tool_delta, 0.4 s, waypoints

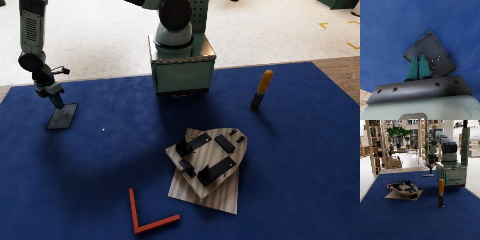R -523 602 603, -2 100 -4, 90 0 -43, 6. Camera 633, 1 75 66, 100 -2 0

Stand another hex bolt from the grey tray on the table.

R478570472504533469494
